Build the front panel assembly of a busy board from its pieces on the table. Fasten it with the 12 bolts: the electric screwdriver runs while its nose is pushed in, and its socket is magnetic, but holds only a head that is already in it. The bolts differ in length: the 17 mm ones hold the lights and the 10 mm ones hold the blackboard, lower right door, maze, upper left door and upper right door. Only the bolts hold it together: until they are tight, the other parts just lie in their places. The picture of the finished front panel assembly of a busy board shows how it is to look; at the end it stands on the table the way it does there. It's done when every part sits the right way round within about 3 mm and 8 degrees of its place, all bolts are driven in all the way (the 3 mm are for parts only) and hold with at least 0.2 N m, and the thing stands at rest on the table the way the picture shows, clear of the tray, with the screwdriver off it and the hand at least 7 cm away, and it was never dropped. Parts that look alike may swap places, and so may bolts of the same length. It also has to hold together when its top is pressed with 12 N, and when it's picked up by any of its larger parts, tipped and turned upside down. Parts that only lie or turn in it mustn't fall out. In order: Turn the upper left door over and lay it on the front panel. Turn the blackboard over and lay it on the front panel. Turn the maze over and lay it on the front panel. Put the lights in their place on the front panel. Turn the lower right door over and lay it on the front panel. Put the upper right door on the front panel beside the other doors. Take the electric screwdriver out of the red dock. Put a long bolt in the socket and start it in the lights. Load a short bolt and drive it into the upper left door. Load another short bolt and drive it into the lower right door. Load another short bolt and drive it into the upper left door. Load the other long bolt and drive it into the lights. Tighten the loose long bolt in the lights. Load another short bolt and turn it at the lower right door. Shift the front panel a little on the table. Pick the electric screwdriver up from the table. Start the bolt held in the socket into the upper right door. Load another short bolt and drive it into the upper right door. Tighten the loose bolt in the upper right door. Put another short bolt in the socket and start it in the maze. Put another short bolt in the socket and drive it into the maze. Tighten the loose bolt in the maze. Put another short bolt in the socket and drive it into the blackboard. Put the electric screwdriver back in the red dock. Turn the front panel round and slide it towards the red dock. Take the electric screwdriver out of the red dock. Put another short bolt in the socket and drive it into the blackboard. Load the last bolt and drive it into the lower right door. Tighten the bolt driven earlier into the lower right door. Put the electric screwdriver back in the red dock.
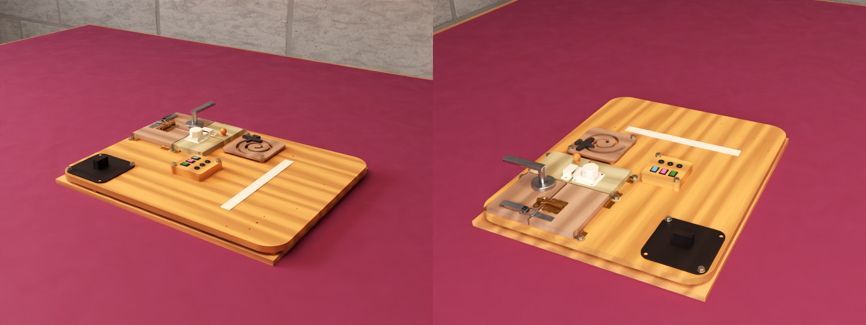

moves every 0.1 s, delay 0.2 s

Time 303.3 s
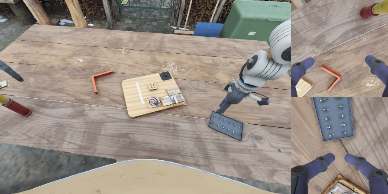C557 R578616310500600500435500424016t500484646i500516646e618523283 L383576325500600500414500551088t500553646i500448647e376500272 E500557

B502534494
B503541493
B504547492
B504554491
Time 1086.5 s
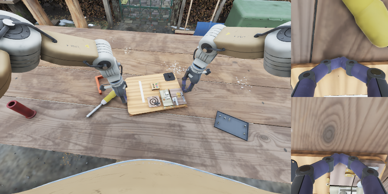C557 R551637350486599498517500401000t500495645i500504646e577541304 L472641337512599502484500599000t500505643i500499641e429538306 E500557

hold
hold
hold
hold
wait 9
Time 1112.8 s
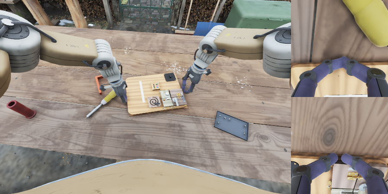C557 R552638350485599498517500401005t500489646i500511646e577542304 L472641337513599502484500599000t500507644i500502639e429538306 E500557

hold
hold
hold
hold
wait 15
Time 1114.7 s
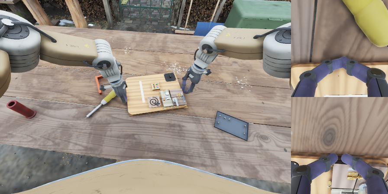C557 R552638350485599498517500401005t500489646i500511646e577542304 L472641337513599502484500599000t500507644i500502639e429538306 E500557

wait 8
R500498497 Lt500476485i500526483
R500498496 L499498497t500485492i500514493
R500498496 L499498496t500498499i500497503
R500498495 L499498496t500504502i500487507
R500498495 L500498496
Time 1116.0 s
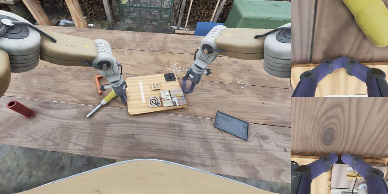C557 R552637350485599498517500401005t500489646i500511646e578541304 L472641337513599502484500599000t500507644i500502640e429538306 E500557

R501498495 L500498496
R501498496 L500498496
R500498497 Li500497501
Li500498500
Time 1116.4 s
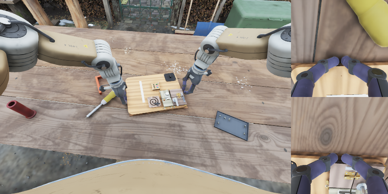C557 R553637349486599498517500401005t500489646i500511646e580541303 L472640336513599502484500599004t500511646i500491646e428537306 E500557

Li500499500
hold
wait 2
R499499498 L500499499
R498498497 L501499499
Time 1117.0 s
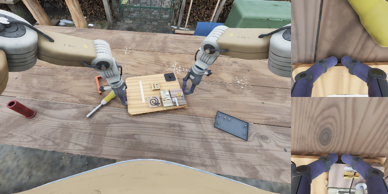C557 R553637348486599498517500401005t500489646i500511646e580541303 L472640335513599502484500599006t500511646i500489647e428537306 E500557

R497498497 L502499499
L502498499
R497499498 L503498499i500501500
R497499498 L504499499
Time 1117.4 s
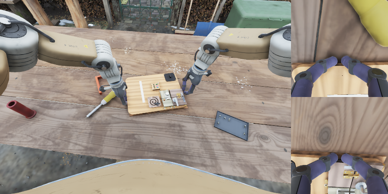C557 R552637348486599498517500401005t500489646i500511646e580541303 L472640336513599502484500599006t500511646i500489647e428537306 E500557

R497498497 L505499499t500501499
R496498497 L505498499
Rt500499500 L505498499t500501500
hold
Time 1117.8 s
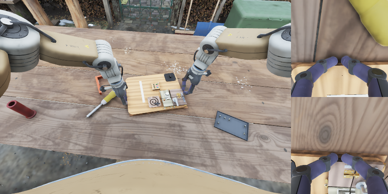C557 R552637348486599498517500401005t500489646i500511646e579541304 L472641336512599502484500599005t500511646i500489647e429538306 E500557

Lt500501501
Rt500499501
hold
Li500499500
hold
Lt500501501
hold
hold
Lt500502501
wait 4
Rt500498500
Li500499501
Lt500502501
hold
R495498498
Rt500499501
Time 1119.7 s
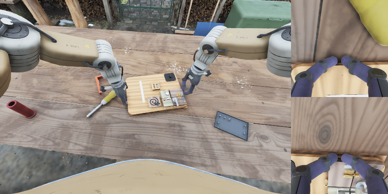C557 R552637348486599498516500401006t500488646i500511646e579541304 L472641336512599502484500599006t500511646i500489647e429538306 E500557

hold
Li500501500
hold
Rt500498501
Lt500503501
hold
Li500500499
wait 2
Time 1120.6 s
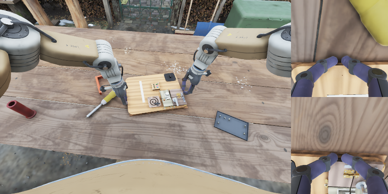C557 R552637348487599498516500401006t500489646i500511646e579541304 L472641336512599502484500599006t500512646i500489646e429538306 E500557

hold
Lt500502500
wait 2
Lt500502501
hold
Lt500497499i500504498
Rt500497501 L505498500t500494497i500509496
Lt500494497i500510496
Lt500495498
hold
Li500503499
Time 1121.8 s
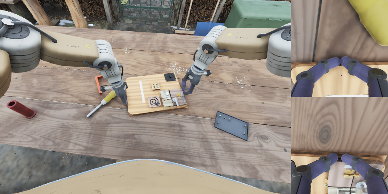C557 R552637348487599498516500401005t500489646i500511646e579541304 L472641336512599502484500599000t500509644i500495643e429538306 E500557

Lt500497499i500502500
Li500500501
Lt500498500i500499501
Lt500499500i500498501
Li500497501
Lt500500501i500497501
Li500496501
Lt500501500i500496502
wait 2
Rt500497501 Li500496502
hold
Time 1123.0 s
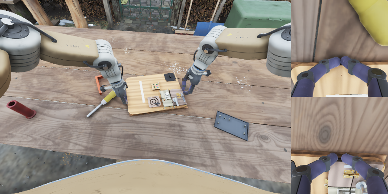C557 R552637348487599498516500401006t500489646i500511646e579541304 L472641336512599502484500599000t500510645i500494644e429538306 E500557

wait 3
L506498498
R494499497
R493499497 L507498499
hold
R492499497 L508499499
R491499497
hold
hold
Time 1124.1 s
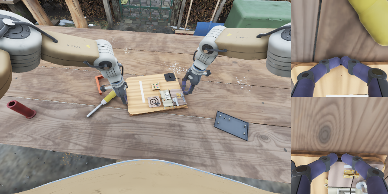C557 R552637348487599498516500401006t500489646i500511646e579541304 L473641336511599502484500599000t500510645i500495644e430538306 E500557

L509498498
Rt500496501
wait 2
R491498497
hold
Rt500497502
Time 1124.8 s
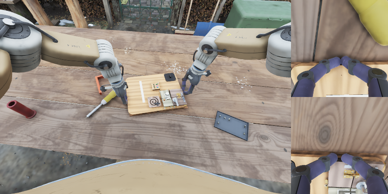C557 R552637348487599498516500401006t500488646i500511646e579541304 L473640336511599502484500599000t500510645i500495644e430538306 E500557

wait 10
Rt500496501
hold
hold
hold
hold
hold
hold
hold
hold
hold
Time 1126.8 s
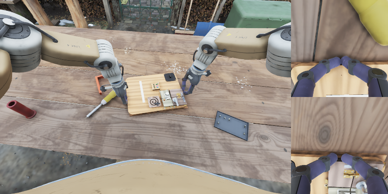C557 R552637348487599498515500401006t500488646i500511646e579541304 L473640336511599502484500599000t500510645i500495644e430538306 E500557

hold
hold
Rt500497502
R490499497
hold
L509498499
hold
hold
Rt500496501
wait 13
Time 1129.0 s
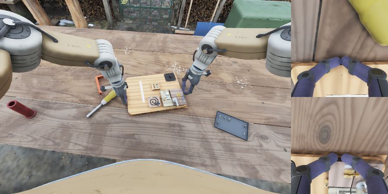C557 R551637348487599498515500401006t500489646i500511646e579541304 L473640336511599502484500599000t500510645i500495644e430538306 E500557

Rt500496502
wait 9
Rt500496501
hold
hold
hold
hold
hold
R489499497
hold
hold
L510499499
hold
hold
Rt500496502
Ri500500501
hold
hold
hold
hold
hold
hold
Ri500500499
hold
hold
hold
Ri500501500
hold
hold
hold
Ri500499500
hold
hold
hold
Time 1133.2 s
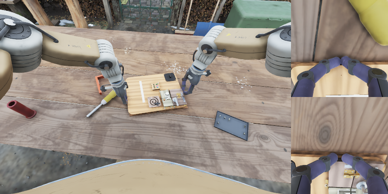C557 R551637348488599498515500401006t500489646i500511646e578541304 L473641336511599502483500599000t500510645i500495644e430538306 E500557

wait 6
Ri500500501
hold
R488499496
hold
hold
Ri500500499
hold
hold
Ri500501500
hold
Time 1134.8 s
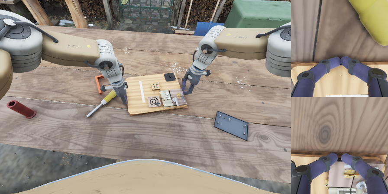C557 R551637348488599498515500401006t500489646i500511646e578541304 L472641336511599502483500599000t500510645i500495644e430538306 E500557

hold
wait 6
Rt500497501
hold
hold
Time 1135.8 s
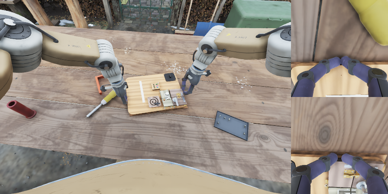C557 R551637348488599498515500401006t500489646i500511646e578541304 L472641336511599502483500599000t500510645i500495644e430538306 E500557

hold
hold
hold
hold
Ri500499500
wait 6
Ri500501500
hold
hold
hold
hold
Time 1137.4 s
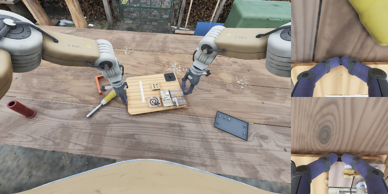C557 R551637348488599498515500401006t500488646i500511647e578541304 L472641336511599502483500599000t500510645i500495644e430538306 E500557

hold
hold
R487499496 L511498499
hold
Ri500500501
R486498496
Rt500498502
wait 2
R486499496i500500499
Rt500497501
Ri500499499
hold
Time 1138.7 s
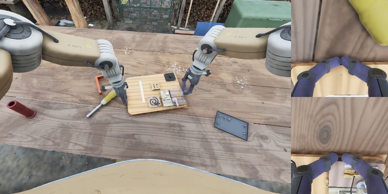C557 R551637348488599498515500401006t500489646i500511647e578541304 L472641336511599502483500599000t500510645i500495644e430538306 E500557

hold
Rt500497501
hold
hold
hold
Rt500496501
Rt500496500
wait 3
Rt500501500i500496499
Rt500505498i500491496
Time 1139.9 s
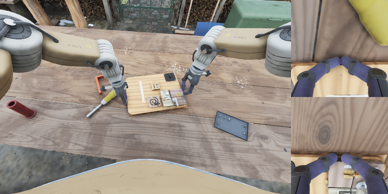C557 R551637348488599498515500401006t500488645i500510646e578541304 L472641336511599502483500599000t500510645i500495644e430538306 E500557

Rt500509497i500486494
Rt500507497i500490495
Rt500503499i500500501
Rt500501500i500503502
Ri500504502
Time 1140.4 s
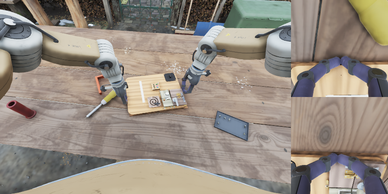C557 R551637348488599498515500401000t500490645i500503643e578541304 L472641336511599502483500599000t500510645i500495644e430538306 E500557

Rt500501500
Ri500503501
Ri500503501
Rt500500501
hold
hold
Ri500502501
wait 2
R488499496 L510498498
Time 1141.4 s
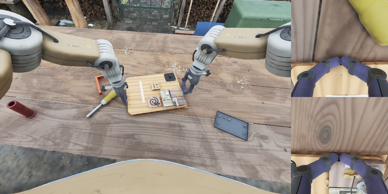C557 R551637348488599498515500401003t500490646i500509646e578541304 L472641336511599502483500599000t500510645i500495644e430538306 E500557

R490499496 L509498498
R492498496 L507498498
R494498496 L506498498
R495498497 L504498498
R497498497 L503498498
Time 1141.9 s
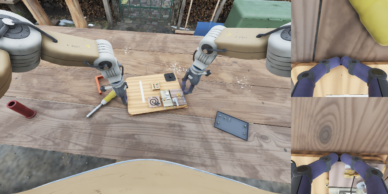C557 R551637348487599498515500401003t500489646i500509646e579541304 L472641336512599502484500599000t500510645i500495644e429538306 E500557

R498499498 L502498498
R500499498 L501498498
L500498498
Rt500499500i500502500
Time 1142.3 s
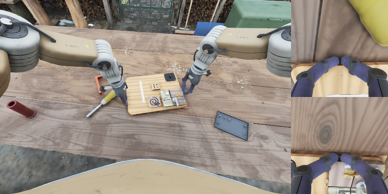C557 R552637348486599498517500401003t500490646i500509646e579541303 L472640336512599502484500599003t500511645i500491646e429538306 E500557

hold
Rt500498500i500501500
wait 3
R500497498
R500496498
hold
